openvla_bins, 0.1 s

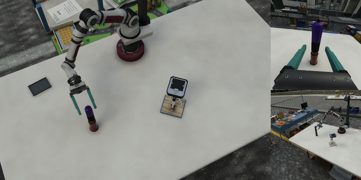R -239 97 1518, 42 90 -13, -90 38 -22, 69. Camera 1519, -1 -50 -87

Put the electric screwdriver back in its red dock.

131 136 124 128 128 128 253
